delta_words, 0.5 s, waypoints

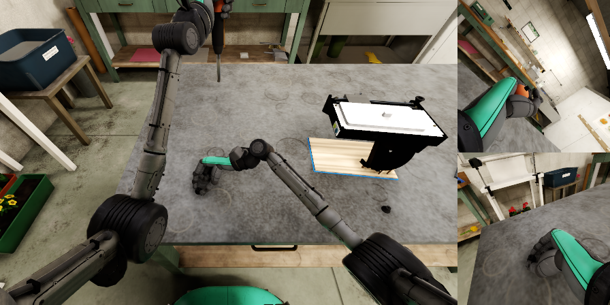R -88 516 292, -48 70 -54, -75 -1 66, 5, tips 15 32 124, 15 62 125, 7 43 74, -10 40 66, -21 39 60. L 31 91 545, 88 -8 46, 47 9 -88, 0, tips 36 -63 103, 20 -36 70, 6 -35 70, -9 -32 64, -22 -32 59. Base. Camera 531, 0 77 64, 100 0 0

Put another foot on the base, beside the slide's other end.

R right 0 close 5t500508498i501492499m500500497r500501498l500500498 L up 1 tipaway 0t499498499i501491484m500492488r500487491l500492490
